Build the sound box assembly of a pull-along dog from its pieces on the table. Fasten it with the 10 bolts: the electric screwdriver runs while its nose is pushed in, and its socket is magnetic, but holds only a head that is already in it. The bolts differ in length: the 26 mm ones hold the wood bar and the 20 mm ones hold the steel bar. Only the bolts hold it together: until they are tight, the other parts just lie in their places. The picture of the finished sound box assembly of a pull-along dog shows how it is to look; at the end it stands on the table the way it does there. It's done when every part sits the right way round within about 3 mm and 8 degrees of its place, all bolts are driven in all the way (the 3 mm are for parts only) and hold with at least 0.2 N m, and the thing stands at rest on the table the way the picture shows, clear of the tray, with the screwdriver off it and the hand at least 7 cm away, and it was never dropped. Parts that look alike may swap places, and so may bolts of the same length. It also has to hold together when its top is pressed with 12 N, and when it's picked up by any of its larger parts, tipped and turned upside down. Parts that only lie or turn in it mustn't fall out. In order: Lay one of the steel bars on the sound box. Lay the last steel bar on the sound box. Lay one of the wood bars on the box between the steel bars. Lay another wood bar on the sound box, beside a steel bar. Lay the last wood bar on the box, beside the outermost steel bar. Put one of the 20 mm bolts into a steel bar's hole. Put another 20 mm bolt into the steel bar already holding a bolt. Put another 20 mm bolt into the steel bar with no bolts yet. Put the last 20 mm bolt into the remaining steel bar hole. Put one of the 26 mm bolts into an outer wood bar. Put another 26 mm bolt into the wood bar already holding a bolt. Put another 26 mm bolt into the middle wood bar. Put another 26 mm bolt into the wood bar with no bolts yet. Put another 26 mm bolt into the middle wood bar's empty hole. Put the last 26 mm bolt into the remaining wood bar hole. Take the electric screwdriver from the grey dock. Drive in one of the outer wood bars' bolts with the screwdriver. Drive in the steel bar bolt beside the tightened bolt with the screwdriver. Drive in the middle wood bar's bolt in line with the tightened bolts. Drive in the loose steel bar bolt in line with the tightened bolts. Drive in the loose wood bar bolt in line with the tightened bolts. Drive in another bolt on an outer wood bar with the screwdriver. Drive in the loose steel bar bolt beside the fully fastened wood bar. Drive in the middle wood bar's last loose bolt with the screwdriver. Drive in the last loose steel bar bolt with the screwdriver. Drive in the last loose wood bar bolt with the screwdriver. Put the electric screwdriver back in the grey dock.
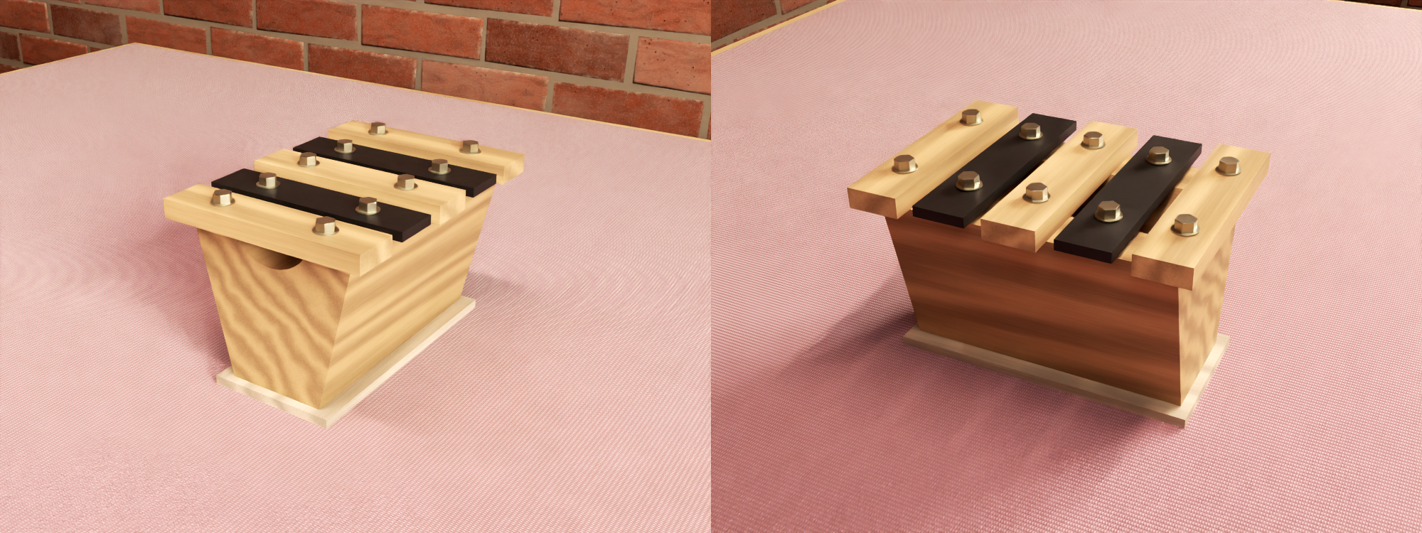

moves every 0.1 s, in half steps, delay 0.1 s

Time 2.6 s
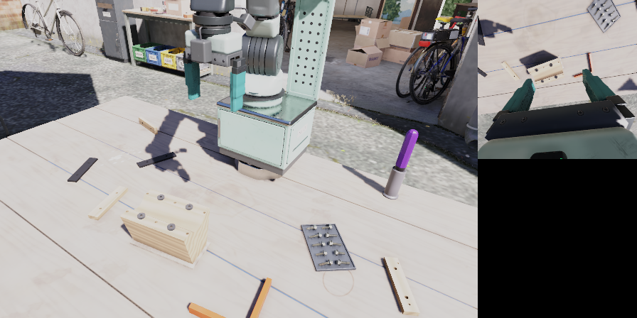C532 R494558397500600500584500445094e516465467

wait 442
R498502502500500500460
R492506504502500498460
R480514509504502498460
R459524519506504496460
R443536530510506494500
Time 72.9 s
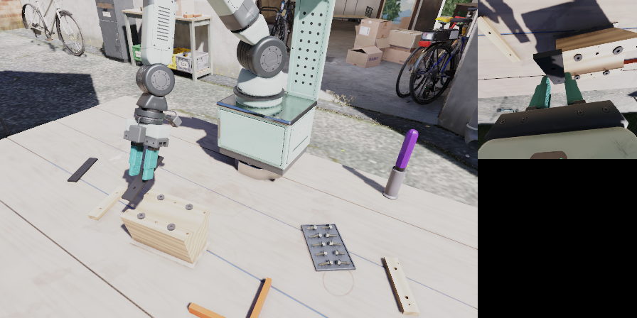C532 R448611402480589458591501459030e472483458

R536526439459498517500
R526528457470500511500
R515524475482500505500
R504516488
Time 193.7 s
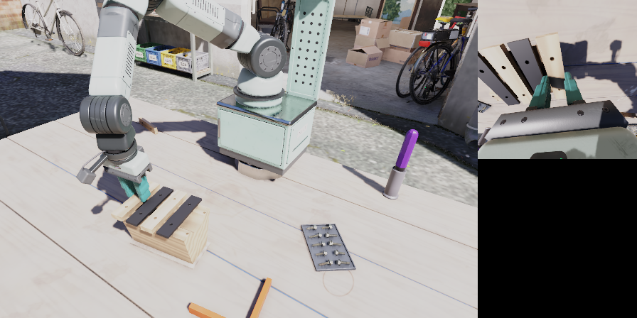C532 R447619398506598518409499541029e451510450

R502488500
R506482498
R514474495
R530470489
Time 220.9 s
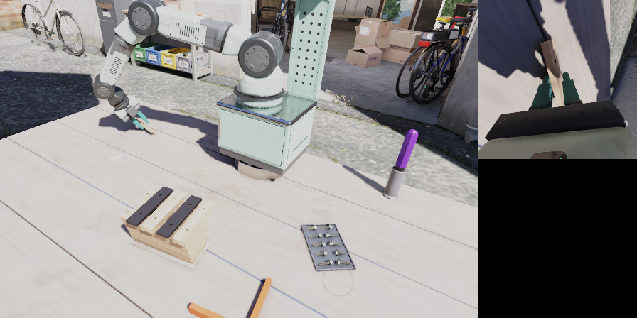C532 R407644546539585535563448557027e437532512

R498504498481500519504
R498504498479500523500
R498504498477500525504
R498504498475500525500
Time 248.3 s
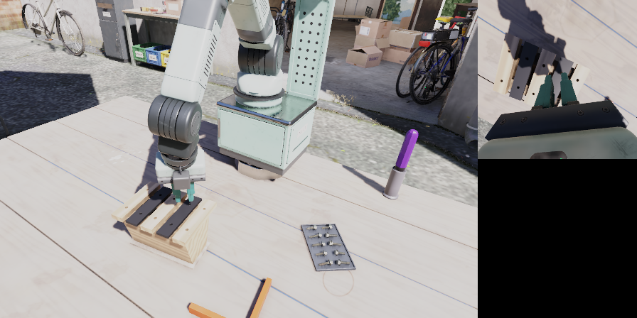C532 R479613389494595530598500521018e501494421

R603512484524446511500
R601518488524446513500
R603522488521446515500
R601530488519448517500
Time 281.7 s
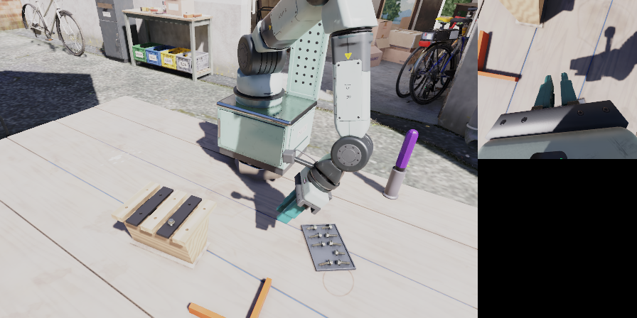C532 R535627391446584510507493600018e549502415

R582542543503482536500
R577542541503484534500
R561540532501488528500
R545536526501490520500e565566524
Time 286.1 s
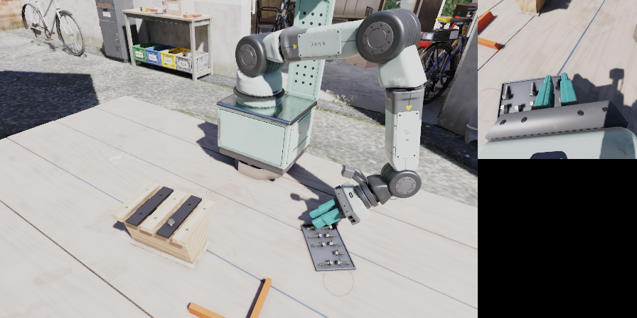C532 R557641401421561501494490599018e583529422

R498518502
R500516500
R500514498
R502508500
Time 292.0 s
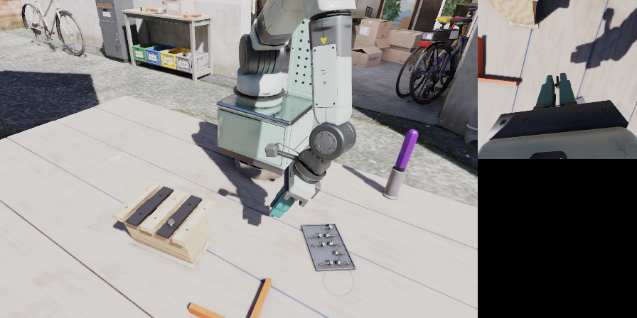C532 R527623390465593512514493599014e540496417

R404462487490520456500
R406462491490520458500
R404464495487520460500e360476559
R408468499485518459500e378486562
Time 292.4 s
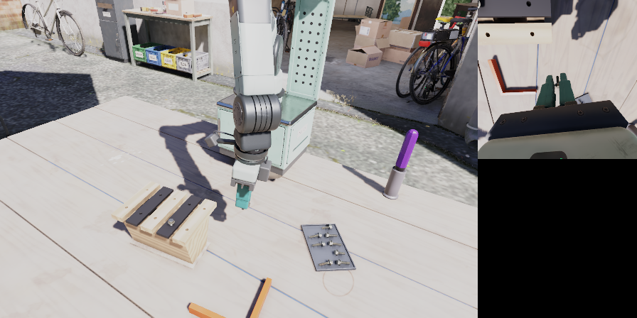C532 R507615388496600507526495596014e507487425

R408480505485518459500
R408490511483518461500
R411502515483516463500
R417510517483514465500
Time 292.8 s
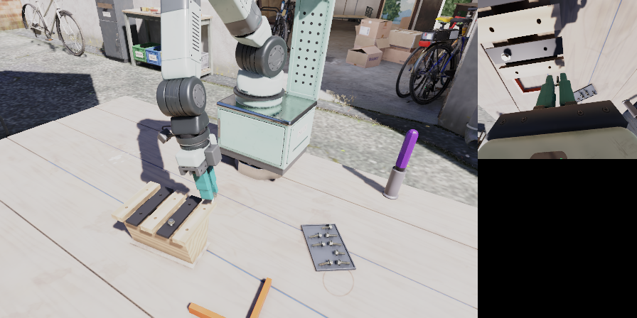C532 R488611390523597494538497593014e481487439

R435514514487512474500
R456518510491508482500
R476516505496504490500
R488512504498502496500
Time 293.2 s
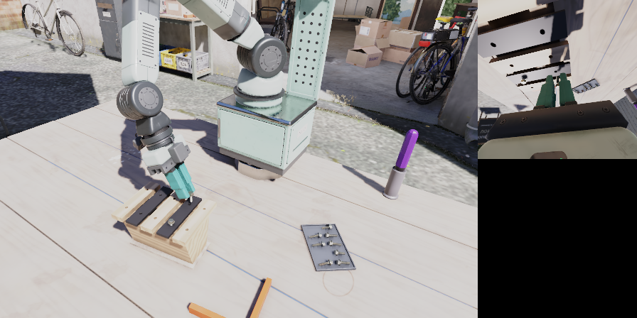C532 R476614393539591483544498590014e460496452

hold
R500502500
hold
hold
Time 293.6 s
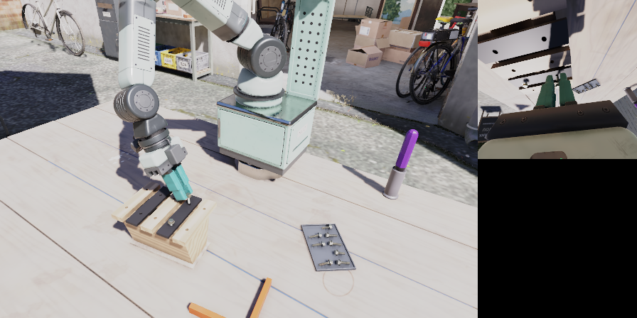C532 R476615393540590483544498590014e458498453

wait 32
R500502500
R502506498
R502508498
R502508500
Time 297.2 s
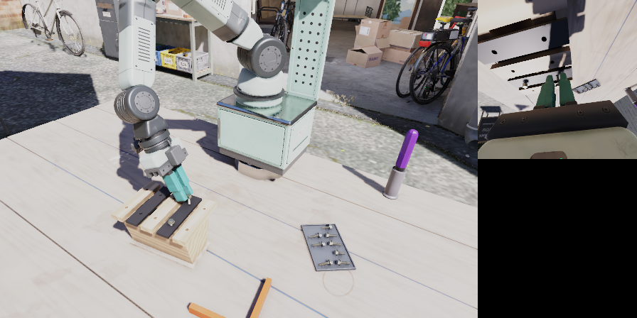C532 R476616392540590483544498590014e458498453

R500510500
R500512500
R500510500
R498510500
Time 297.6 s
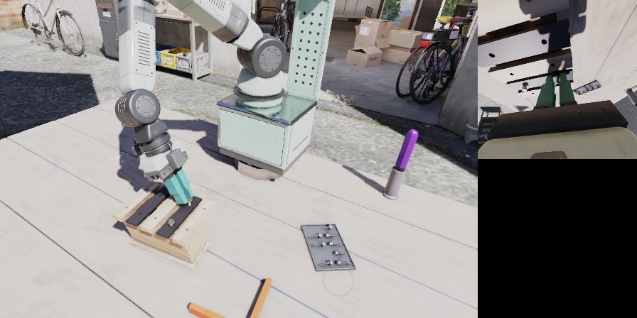C532 R476618392540590483544498590014e457500452

hold
R500504500
hold
R500500500
hold
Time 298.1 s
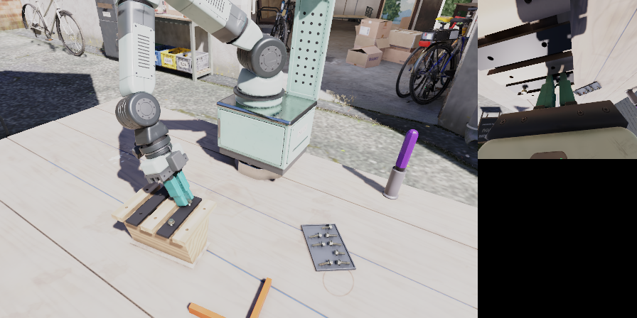C532 R476619392540590483544498590014e456501451

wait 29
R500500500500500500514
R500500500500500500504
hold
hold
hold
hold
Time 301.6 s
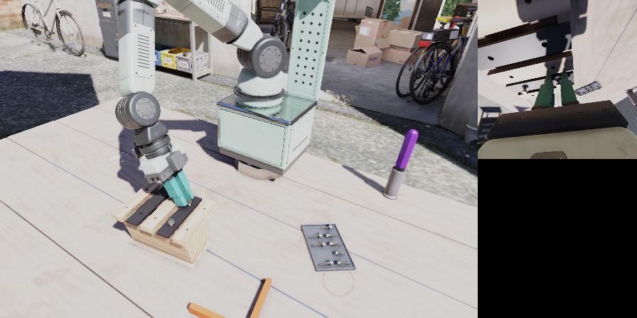C532 R476619392540590483544498590018e456501451

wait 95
R500496500
R500492500
R502484500500502500500
R506474498502504502500
R516468497504514508500
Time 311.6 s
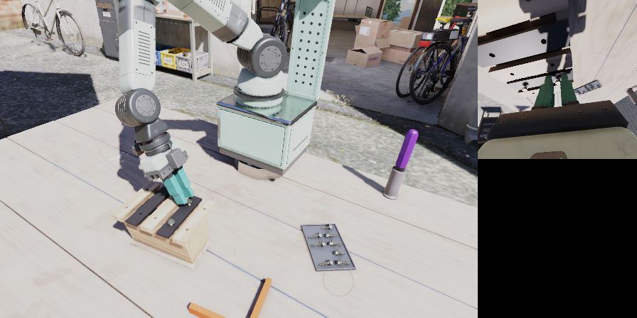C532 R476617392539590482545498589018e457500452

R528468493508524512500
R542476488511536516500
R557484484515544523500
R567494486519550523500
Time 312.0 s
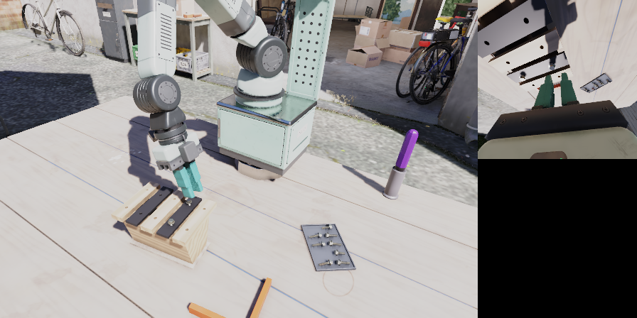C532 R483611390527595482562497578018e469490449

R569502486523554523500e634470435
R569508486525556521500e624490436
R569514484527556519500
R567520486527556515500
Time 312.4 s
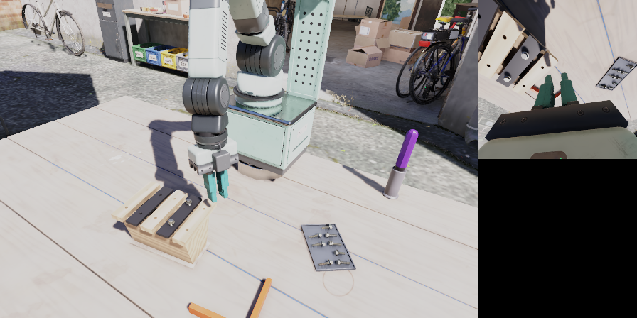C532 R497612387507599492587498549018e495483435

R569524486530556511500
R570526489532556509500
R570524491532556507500
R572524493532556503500
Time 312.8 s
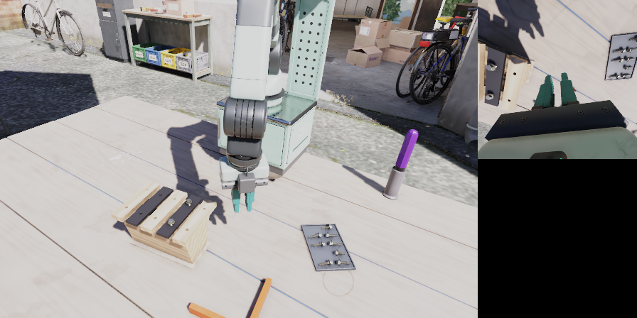C532 R511617384500599513599498510018e516489422

R570524493532556499500
R570526491530556495500
R570524489530554491500
R572524491530556487500
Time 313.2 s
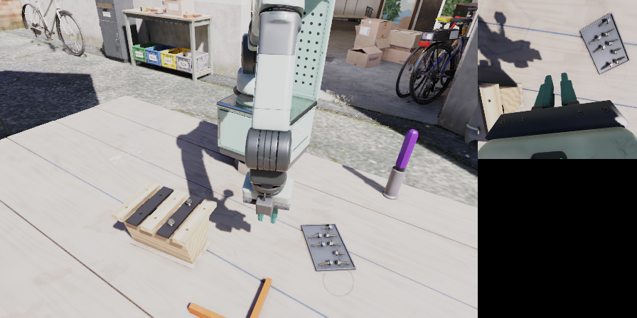C532 R526621382511594533596499470018e524499412

R570524495529556485500
R570526497527556483500
R572526499525556481500
R568526498523556479500
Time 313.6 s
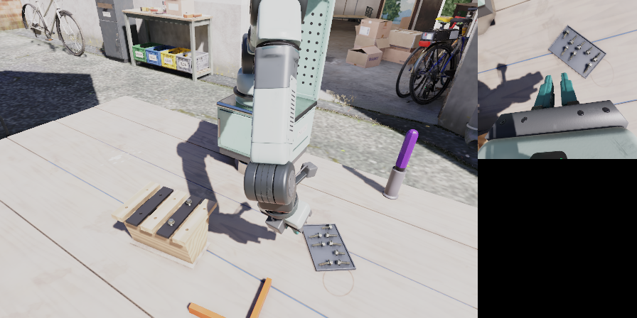C532 R540627381536583542576500435018e522511405

R568526498521556475500
R570528499517556473500
R570528501513556472500
R568530502511554470500
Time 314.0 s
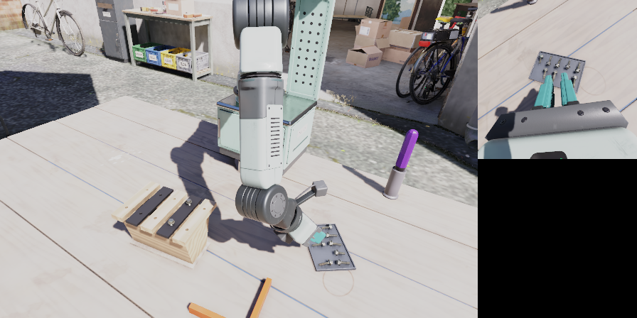C532 R555632380565568533545500411018e515520401

R564530502509552472500
R554530504505544476500
R540526503503534482500
R524522503500522488500
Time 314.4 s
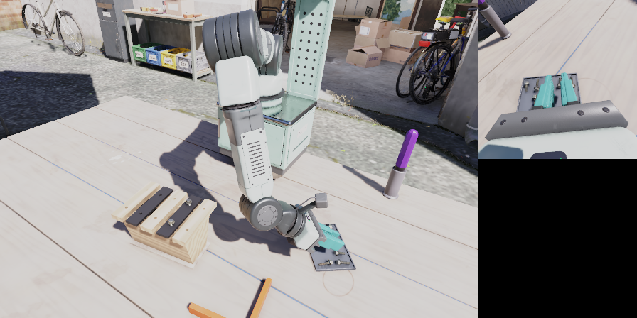C532 R567638380584553511513500401018e503530399

R512514500
R502508502498504498500
hold
R500502502500500500500
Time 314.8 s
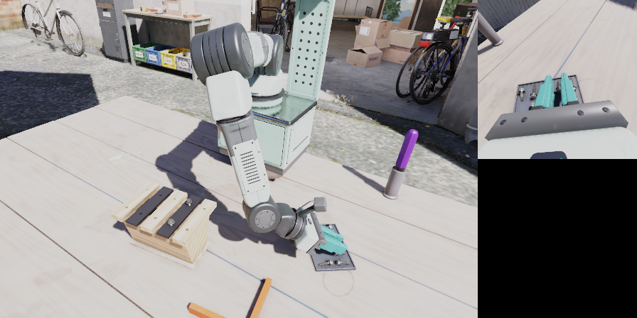C532 R570641381587550504505500400018e498536399

hold
R500500500
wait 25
R500502500
R500506498
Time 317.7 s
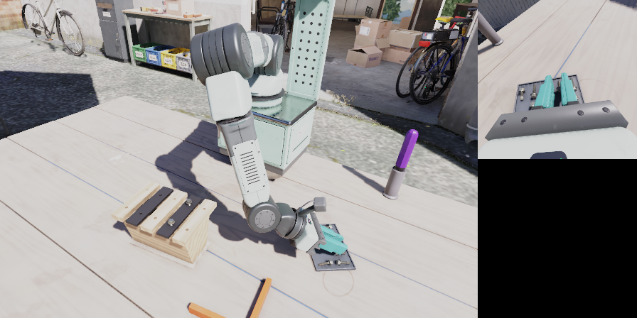C532 R570641381587550505505500400018e498536399

R500510500500498500500
R498516500
R498516500
R500514498
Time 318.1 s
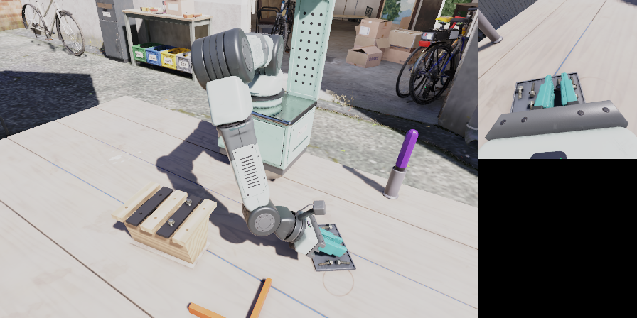C532 R569644381587550505506500400018e498538399

R502510498
hold
hold
R500500500500500500482
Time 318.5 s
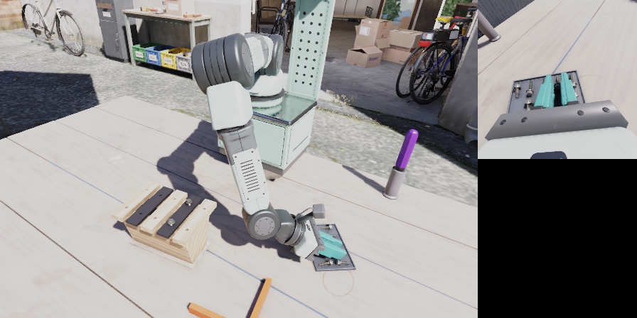C532 R570645380587550505506500400018e498540398

hold
hold
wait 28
R500496500
R500490500
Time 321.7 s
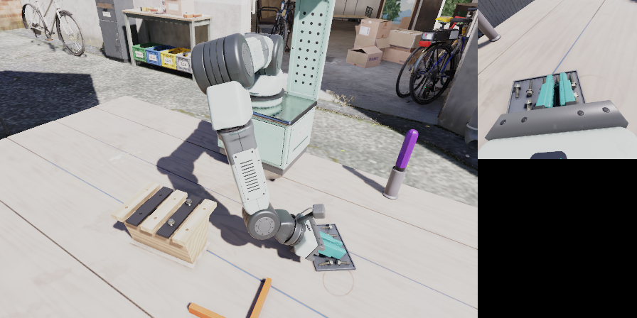C532 R570645380587550505506500400014e498540398

R498478500
R494468500500502502500
R478460499500504508500
R458456498499504514500
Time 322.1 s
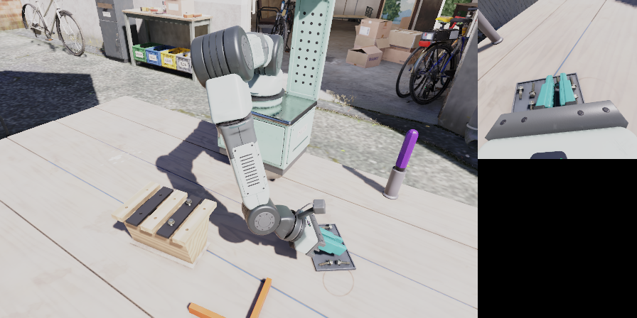C532 R569641380586550505506500400014e498536399

R434456498499508522500
R418460497499510530500
R406464497499512534500
R400464498501512536500
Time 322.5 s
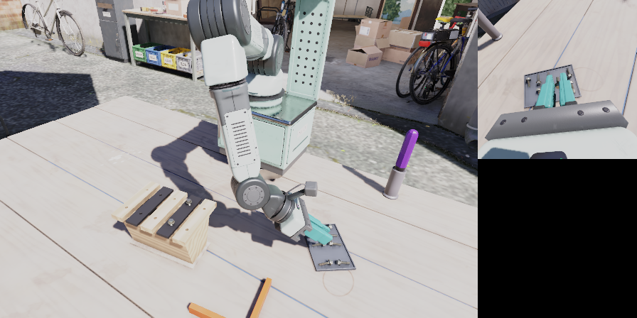C532 R557632380578562500500500400014e497519405

R400464500503512534500
R400464502503514536500
R400466504503514536500
R400468506505512536500
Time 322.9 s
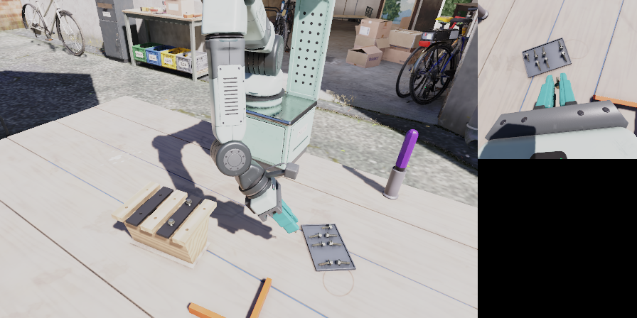C532 R536625381560580494490500400014e500502414

R398466510505512536500
R398466510505512534500
R397464512507514534500
R399466514509514534500
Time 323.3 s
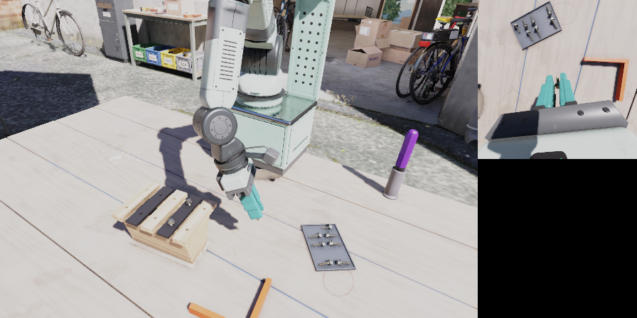C532 R515618383538592492481499402014e507491422

R401468518509514536500
R401470522509512536500
R403474524511512536500
R403478526513514536500
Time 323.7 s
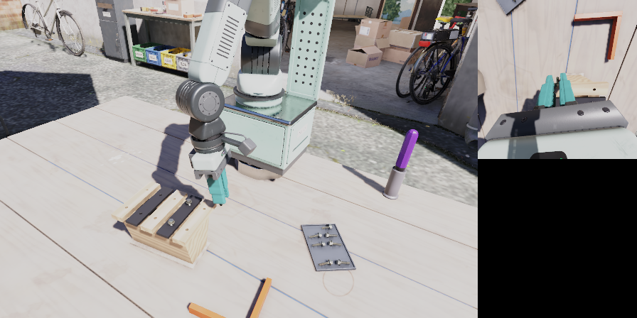C532 R495611387514599495472500404014e514485426

R401488528513514536500
R403500530515514537500
R409514531515512535500
R421526531513512530500e532548453
